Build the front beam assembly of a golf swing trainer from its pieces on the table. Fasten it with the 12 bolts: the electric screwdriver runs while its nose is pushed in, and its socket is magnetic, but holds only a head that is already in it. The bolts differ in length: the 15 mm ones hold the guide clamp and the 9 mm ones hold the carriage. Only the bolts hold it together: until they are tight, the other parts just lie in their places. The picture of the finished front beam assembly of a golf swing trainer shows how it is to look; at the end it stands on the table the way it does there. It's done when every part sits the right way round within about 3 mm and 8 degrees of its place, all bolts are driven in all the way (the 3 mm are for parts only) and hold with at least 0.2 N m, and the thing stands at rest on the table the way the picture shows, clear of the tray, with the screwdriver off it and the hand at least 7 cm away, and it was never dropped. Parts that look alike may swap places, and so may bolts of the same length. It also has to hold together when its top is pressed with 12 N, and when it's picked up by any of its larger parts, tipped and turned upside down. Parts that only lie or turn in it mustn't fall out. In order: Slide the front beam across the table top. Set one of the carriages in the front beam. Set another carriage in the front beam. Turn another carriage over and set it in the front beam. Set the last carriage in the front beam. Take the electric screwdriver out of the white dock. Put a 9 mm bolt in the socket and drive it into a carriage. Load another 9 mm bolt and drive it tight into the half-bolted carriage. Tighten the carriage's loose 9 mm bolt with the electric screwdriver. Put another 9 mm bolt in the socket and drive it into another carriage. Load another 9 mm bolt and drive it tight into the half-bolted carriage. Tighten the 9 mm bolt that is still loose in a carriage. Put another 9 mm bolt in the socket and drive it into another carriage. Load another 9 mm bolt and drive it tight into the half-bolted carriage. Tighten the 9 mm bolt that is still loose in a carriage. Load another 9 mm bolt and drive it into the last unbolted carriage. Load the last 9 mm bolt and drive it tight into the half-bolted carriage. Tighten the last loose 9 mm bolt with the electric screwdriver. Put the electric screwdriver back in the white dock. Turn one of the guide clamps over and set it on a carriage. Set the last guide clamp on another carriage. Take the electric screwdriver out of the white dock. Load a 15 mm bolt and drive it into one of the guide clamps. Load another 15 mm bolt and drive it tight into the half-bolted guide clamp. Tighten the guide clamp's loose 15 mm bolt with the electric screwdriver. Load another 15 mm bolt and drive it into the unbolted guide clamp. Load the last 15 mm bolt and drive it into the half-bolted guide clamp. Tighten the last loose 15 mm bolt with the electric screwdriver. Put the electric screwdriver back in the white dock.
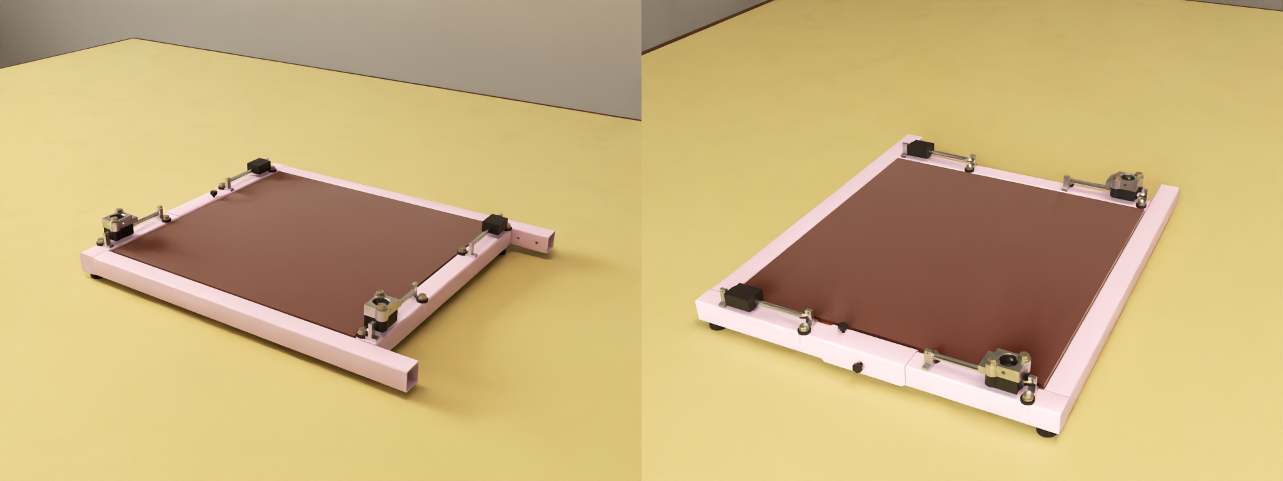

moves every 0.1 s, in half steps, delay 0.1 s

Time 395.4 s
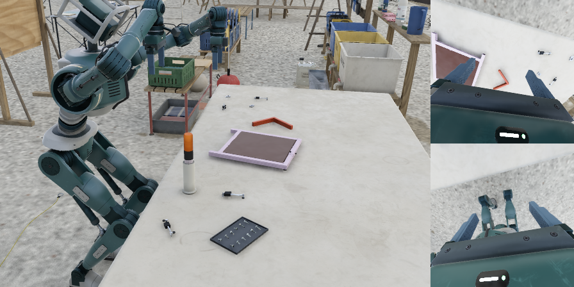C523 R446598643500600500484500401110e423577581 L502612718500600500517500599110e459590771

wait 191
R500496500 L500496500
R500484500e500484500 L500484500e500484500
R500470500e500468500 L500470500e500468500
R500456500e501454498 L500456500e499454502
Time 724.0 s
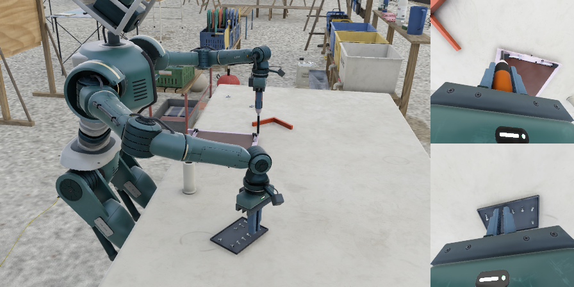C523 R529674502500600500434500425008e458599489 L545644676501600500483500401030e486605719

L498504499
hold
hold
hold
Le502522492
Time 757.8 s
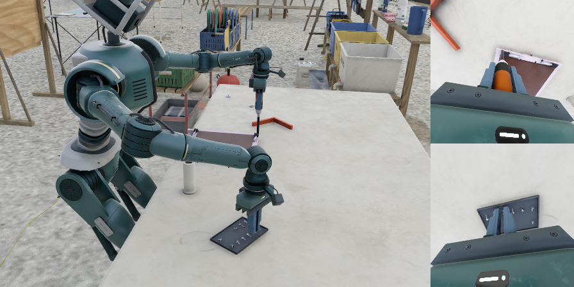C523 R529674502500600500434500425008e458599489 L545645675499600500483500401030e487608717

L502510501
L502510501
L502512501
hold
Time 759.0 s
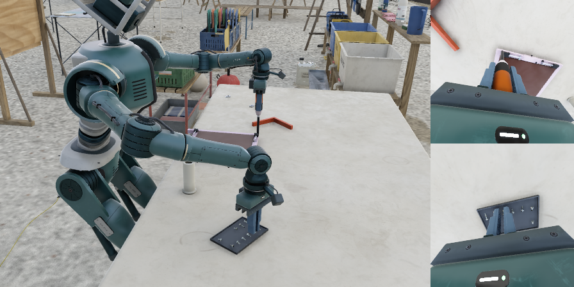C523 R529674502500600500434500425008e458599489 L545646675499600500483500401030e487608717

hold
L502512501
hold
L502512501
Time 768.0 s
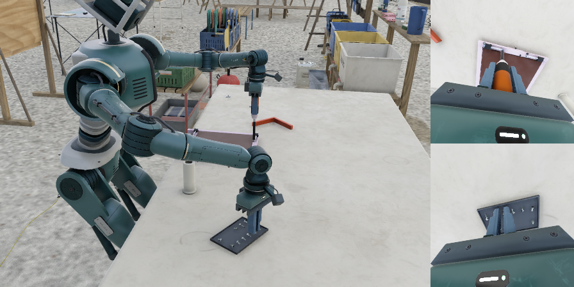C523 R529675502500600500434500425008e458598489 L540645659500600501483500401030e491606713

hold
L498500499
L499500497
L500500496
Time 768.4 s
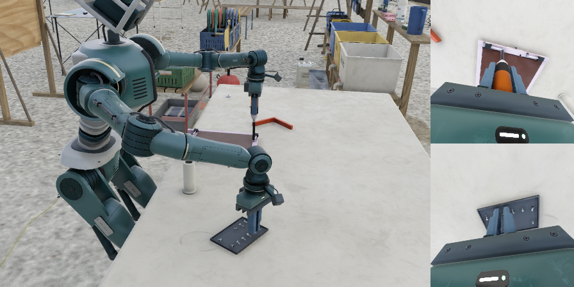C523 R529674502500600500434500425008e458598489 L540645659500600501483501401030e491606713

L502502496
L502502501
hold
hold
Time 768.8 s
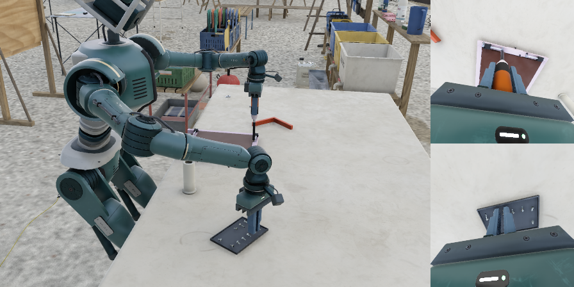C523 R529675502500600500434500425008e458598489 L540645659500600501483500401030e491606713

hold
hold
hold
hold
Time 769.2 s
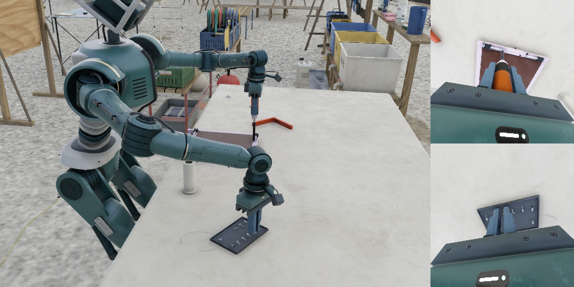C523 R529675502500600500434500425008e458598489 L540645659500600501483500401030e491606713

hold
Le499512497
hold
L500502500
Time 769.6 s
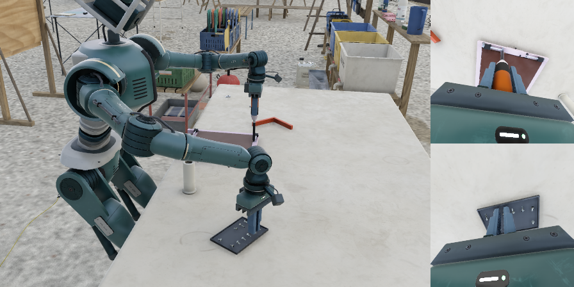C523 R529675502500600500434500425008e458598489 L540645659500600500483500401030e491608713

L500510500
L500514500
L500514500
hold
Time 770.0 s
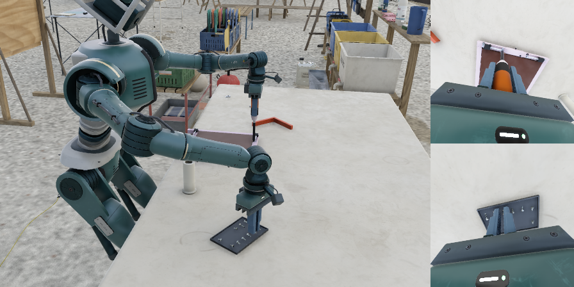C523 R529674502500600500434500425008e458598489 L540646659500600501483500401030e491608712

L499512502
hold
L502512501
L502512501
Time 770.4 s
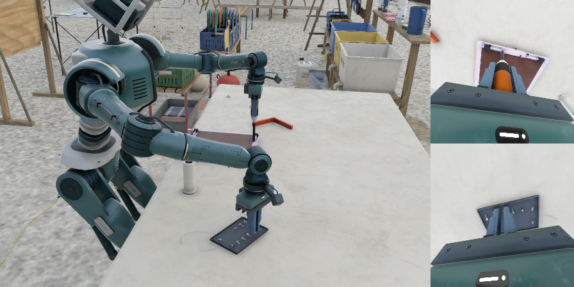C523 R529674502500600500434500425008e458598489 L540646659500600500483500401030e491608713

L500512500
hold
L499512502
L499514502
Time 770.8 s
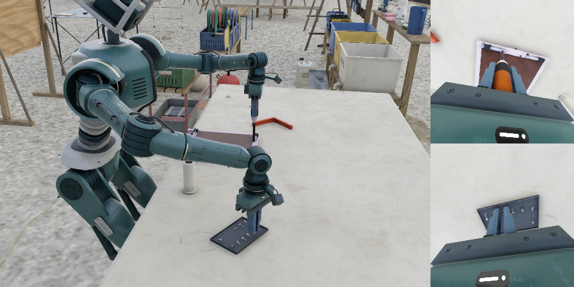C523 R529674502500600500434500425008e458598489 L540647659500600500483500401030e491608713

hold
hold
hold
hold
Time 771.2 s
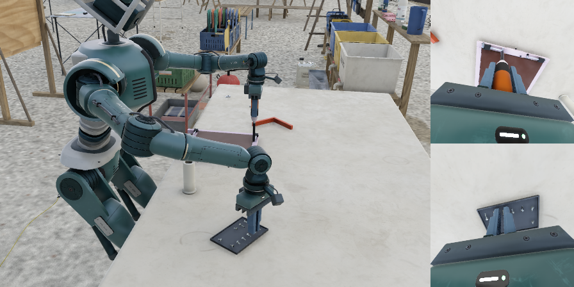C523 R529674502500600500434500425008e458598489 L540647659500600500483500401030e491608713

L500514500
hold
hold
hold
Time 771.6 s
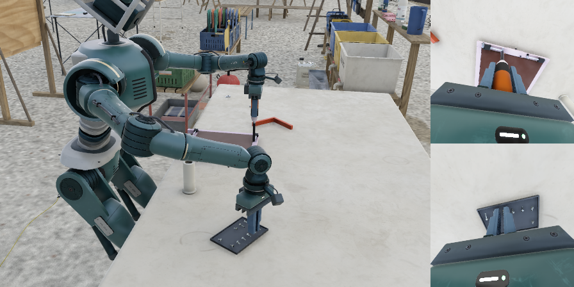C523 R529674502500600500434500425008e458598489 L540647659500600500483500401030e491608713

hold
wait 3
Le497512501
hold
hold
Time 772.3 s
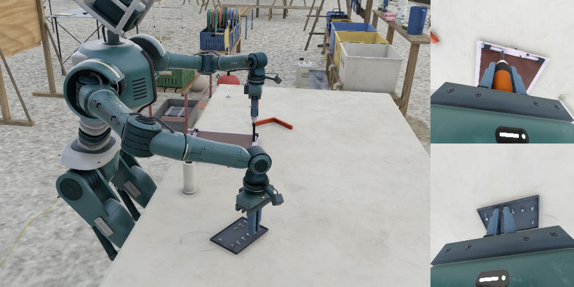C523 R529675502500600500434500425008e458598489 L540647659500600501483500401030e491609712

hold
hold
hold
hold
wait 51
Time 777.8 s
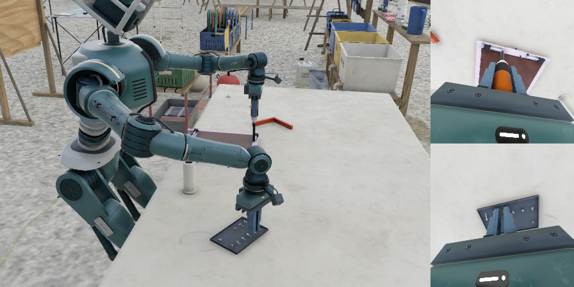C523 R529674502500600500434500425008e458598489 L540647659500600501483500401030e491609712

hold
hold
hold
hold
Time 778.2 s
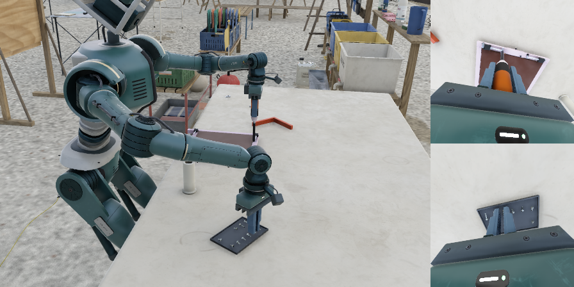C523 R529674502500600500434500425008e458598489 L540647659500600501483500401030e491609712

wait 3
R499504502 L501512503
R499508502500502500500 L502510501500498500500
R496512503 L500506500500496500500
R496516503500502500500 L500498500500496500500
R497520501500504500500 L500488500500496500500e501486503
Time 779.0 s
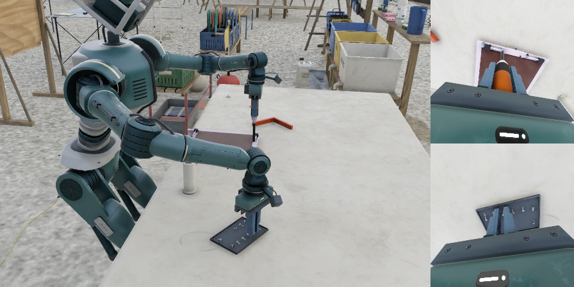C523 R528677503500600500433500426008e458599489 L540646659500600500485500401030e491609712

R499520502 L501480498500496500500e503474504
R499516502 L501470498500496500500
R499512502 L501472498e504476502
R500510500 L503482499
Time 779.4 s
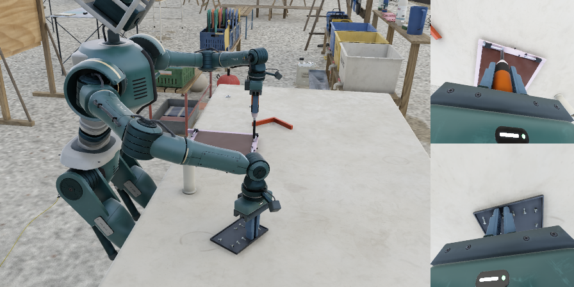C523 R528680503501600500432500427008e458600489 L540641659500600500488500401030e492604713

R500512500 L502492501e500484504
hold
hold
L503498499
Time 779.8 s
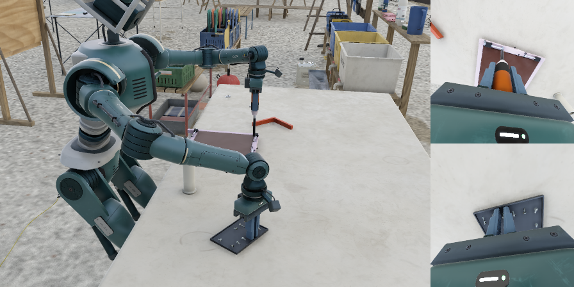C523 R528680503501600500432500427008e458600489 L540641659500600500488500401030e492602713

R500512500500500500492
hold
hold
hold
hold
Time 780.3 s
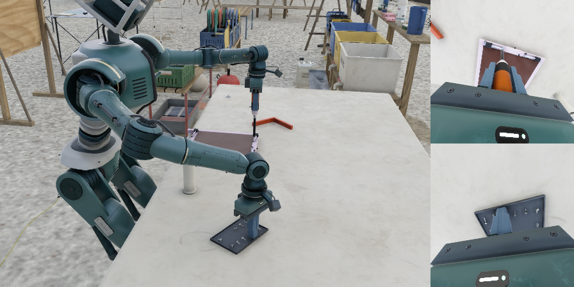C523 R528680503502600500432501427000e458600489 L540640659500600500488500401030e492602713

hold
hold
hold
hold
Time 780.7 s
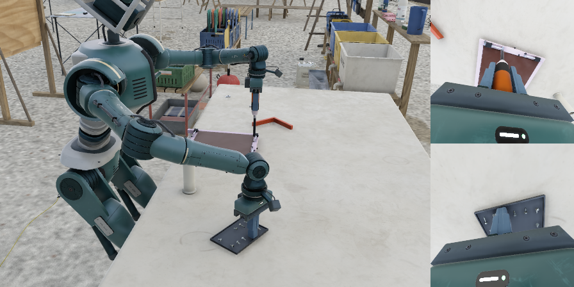C523 R528680503502600500432501427000e458600489 L540640659500600500488500401030e492602713

hold
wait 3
R496512498501500503514
R496512498501500503511
R494512494
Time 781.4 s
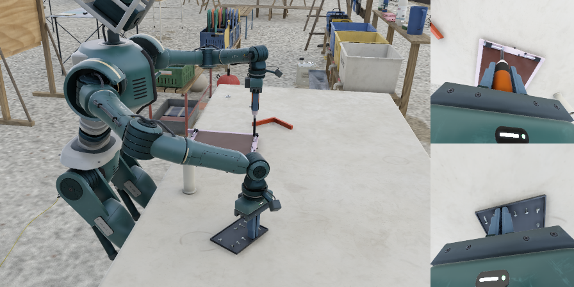C523 R529680504501600500432501427010e459600489 L540641659499600500488500401030e492602713

hold
hold
R494506494
R492500493
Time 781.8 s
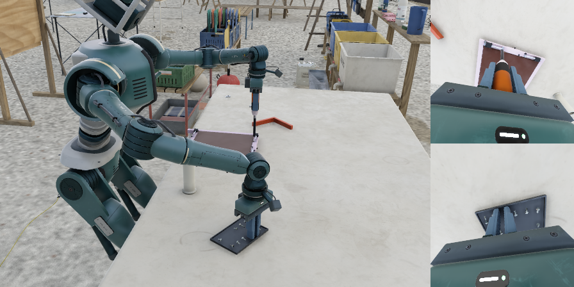C523 R528680503501600500432501427011e459600489 L540641659499600500488500401030e492602713

R496488495
R501474498500500500503
R504470500
R504478497500500500497
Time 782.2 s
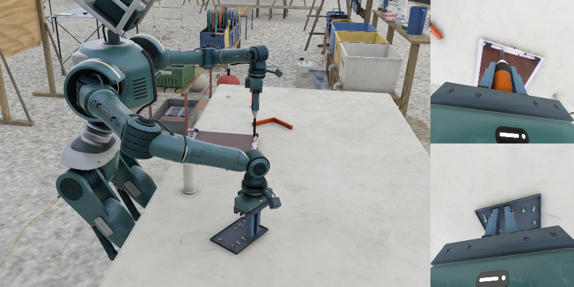C523 R528675503501600500432501427014e458599488 L540640659499600500488500401030e492602713

R504488497
hold
hold
hold
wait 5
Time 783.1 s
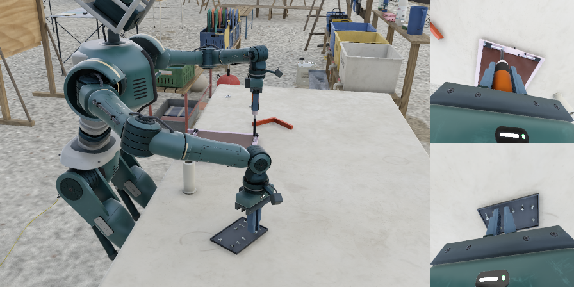C523 R529674503501600500432500427009e458598488 L540641659499600501488500401030e492602713

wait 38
R497498501500506500500
R497498501500516500500
R494494503500532500500
R490492506500546500500
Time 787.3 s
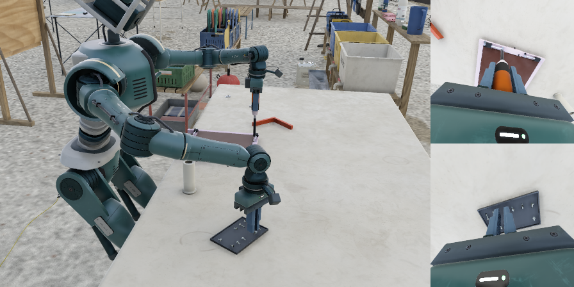C523 R528673503500600500423500436009e457598488 L540641659499600501488500401030e492602713

R489488508500560500500
R488486509500570500500
R486484513500576500500
R485484510500576500500
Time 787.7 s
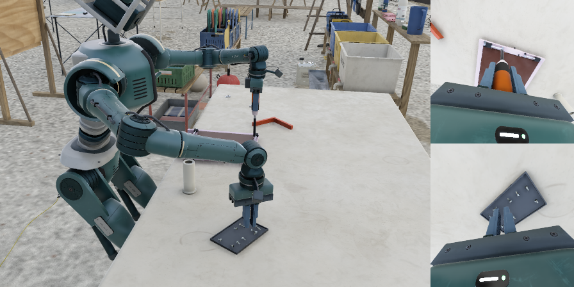C523 R525671505500600500402500480009e455597486 L540641659499600500488500401030e492602713

R486484509500576500500
R486484509500574500500
R484486509500574500500
R482490508500574500500e489490492
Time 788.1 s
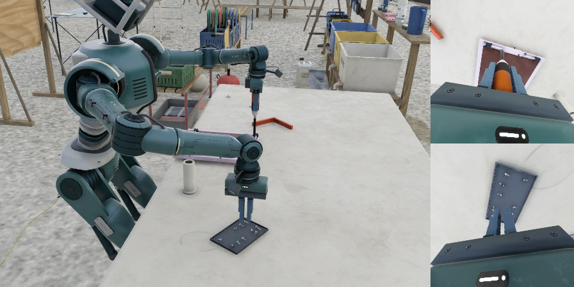C523 R522667507500600500406501534009e452595485 L540641659499600500488500401030e492602713

R481494510502572501500 Le499500502
R481498510502572501500
R480498512500574500500
R479502514500576500500
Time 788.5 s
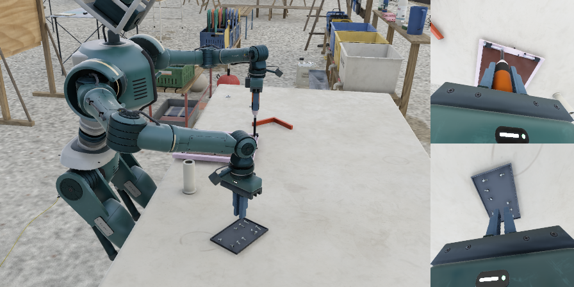C523 R518666510500600500437500578009e450593483 L540640659499600501488500401030e492602713

R481500515500576500500
R480500512500576500500
R480500512500576500500
R482500513500576500500
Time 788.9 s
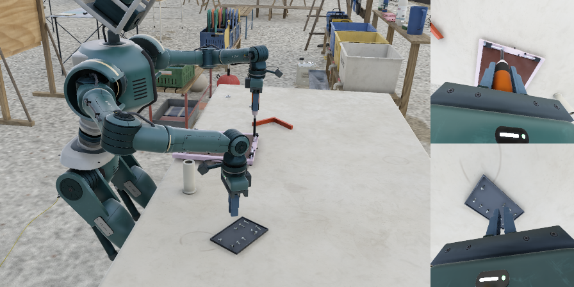C523 R514666512500600500489500599009e447594482 L540641659499600500488500401030e492602713

R482500513500576500500
R482498513500576500500
R482498513502570501500
R484498509502564501500
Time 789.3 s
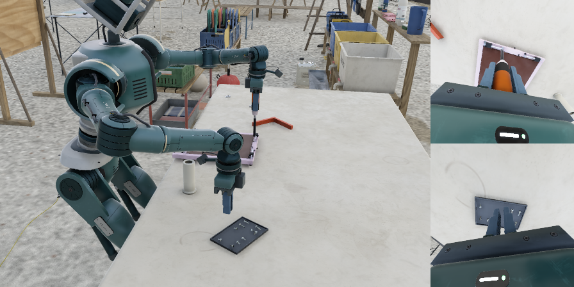C523 R511666515500600501542499591009e445594481 L540641659499600500488500401030e492602713

R487500507500548500500
R492500507500532500500
R495500504500518500500
hold
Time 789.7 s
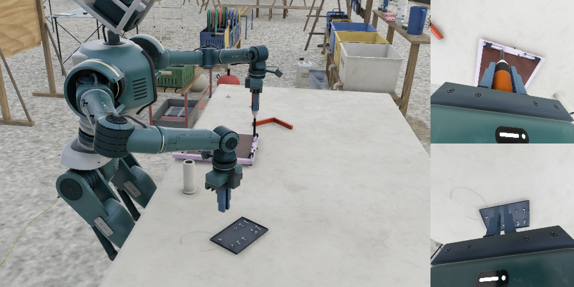C523 R509666516501600501565499576009e444595480 L540641659499600500488500401030e492602713

hold
hold
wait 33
R501500498500496500500
R500502496500486500500
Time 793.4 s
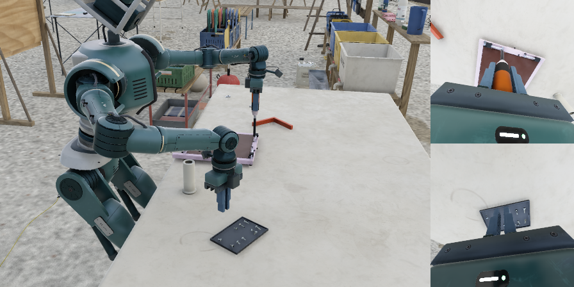C523 R509666516500600501565499576009e444595480 L540641659499600501488500401030e492602713

R504504493500472500500
R507506488500456500500
R509506487500442500500e505494503
R511506483500432500500 Le499500502
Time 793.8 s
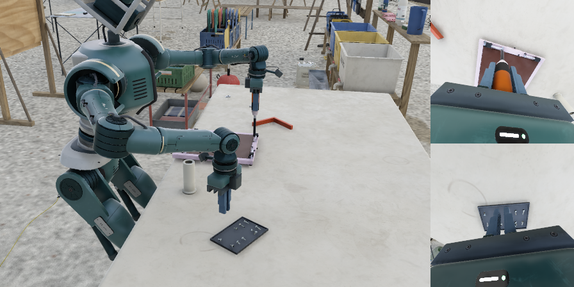C523 R510667514500600501543499590009e444595480 L540641659499600500488500401030e492601713

R512506482500426500500e506498501
R510508481500424500500
R512502482500424500500
R509506480500424500500
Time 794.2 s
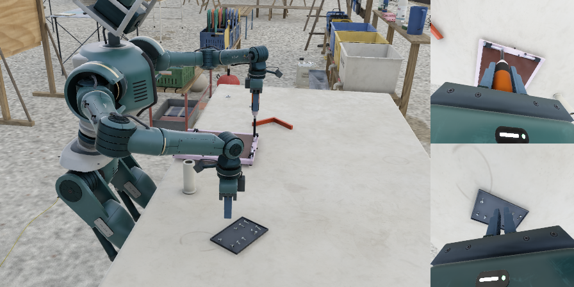C523 R512668511500600501491499600009e445595481 L540641659499600501488500401030e492603713

R509508480500424500500
R509508480500424500500
R510508482500424500500
R510506482500424500500e504496502
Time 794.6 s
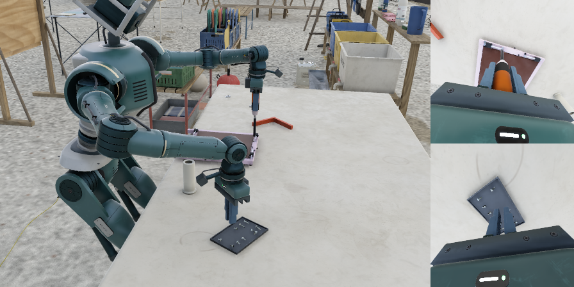C523 R514670507499600500439500579009e446596481 L540641659499600500488500401030e492603713

R510506481500424500500
R510506481501424498500
R511508483501422498500
R510506481498422499500
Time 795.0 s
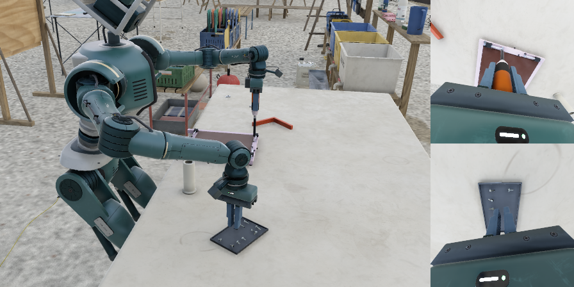C523 R516671503500600500406500534009e447596482 L540641659499600501488500401030e492602713

R512504482498424499500
R512504482500424500500
R512506482500424500500e511498506
R512506482500424500500
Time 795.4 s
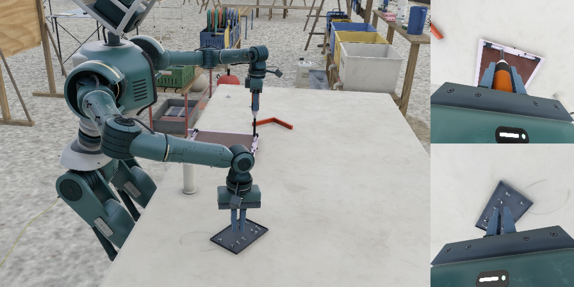C523 R518673498500600500403500478009e448597482 L540641659499600500488500401030e492602713

R510506482500428500500
R507506483500434500500
R507502488500448500500
R505502491500466500500
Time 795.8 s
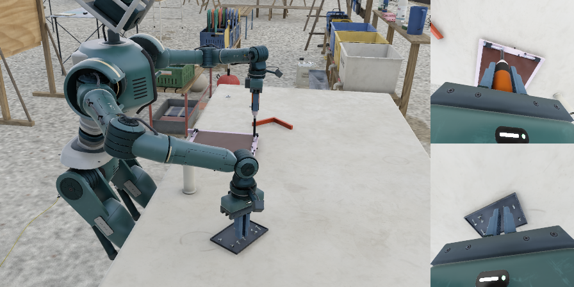C523 R520674495500600500426500433009e450597483 L540641659499600501488500401030e492601713

R503502495500480500500
hold
hold
hold
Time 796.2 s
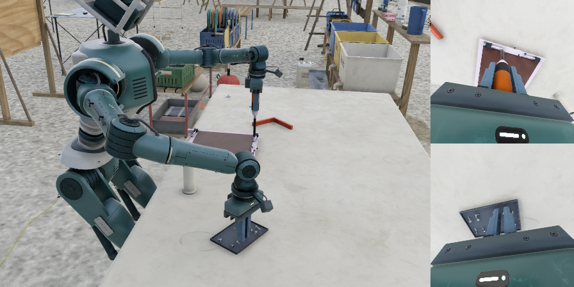C523 R521674494500600500435500424009e450597483 L540641659499600501488500401030e492601713

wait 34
R499502502
R496508503500498500500
R495514504500496500500
R495518504
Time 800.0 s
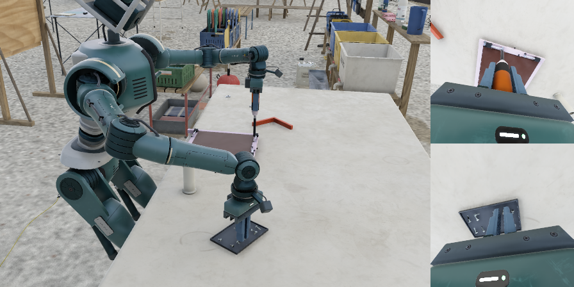C523 R520676494500600500436500423009e450598483 L540641659499600500488500401030e492601713

R498520504500498500500
R499520502500498500500
R499516502
R500512500
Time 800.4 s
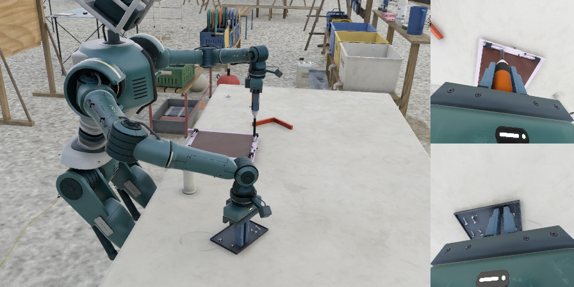C523 R520680495500600500437500422009e450599484 L540641659499600501488500401030e492601713

R501508498
R501506498
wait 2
R498502499500500500491
hold
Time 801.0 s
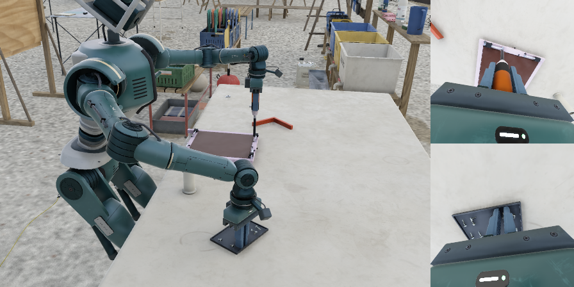C523 R520681495500600500437500423009e450600484 L540641659499600500488500401030e492601713

R500502500
hold
hold
hold
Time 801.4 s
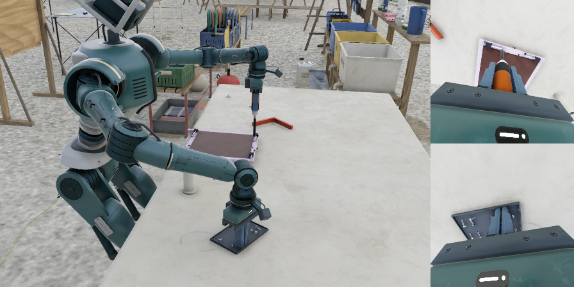C523 R520681494500600500437500423002e450600484 L540641659499600500488500401030e492601713

hold
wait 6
R499496502 L497492494
R498490504 L494484485
R496474512508506498500 L487472470e512486491
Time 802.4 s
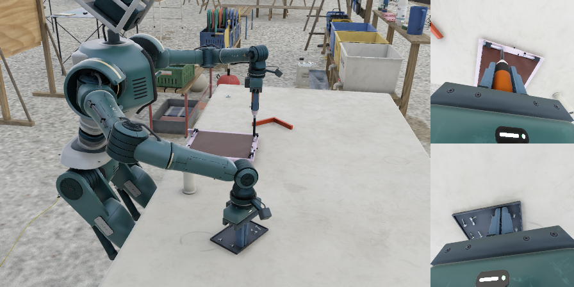C523 R520679495500600500436501423002e450600484 L540639657499600500488500401030e492601712

R494460524515514497500e482484488 L480460457e517466486
R490450544527524496500 L472446446500502500500e519452481
R487442561539532496500 L466438436e521440475
R481448574544536499500 L465440431e520436468
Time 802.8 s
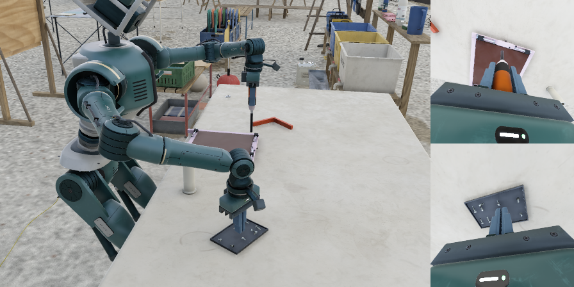C523 R518670504505598518425515435002e444597480 L534629646500600500487500401030e496592708

R480448583547536501500 L468438428e522438460
R477466590551536503500 L469452427500502500500e520446454
R476476591552536505500 L470462425
R474484598553536511500 L467474418e523468444
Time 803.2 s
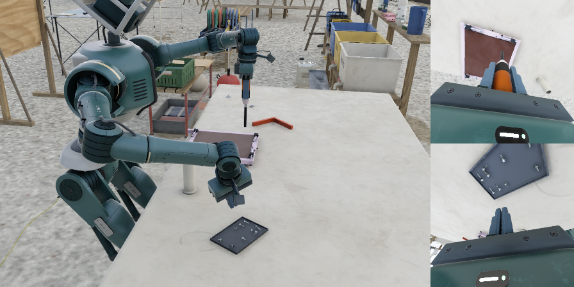C523 R513661522512586549411532467002e436597477 L527618631500600501486501401030e501580698

R473492601554534513500 L464490415
R473494601556532514500 L466496411500502500500
R471492600557528517500 L467498409
R474488598558526520500 L464496408
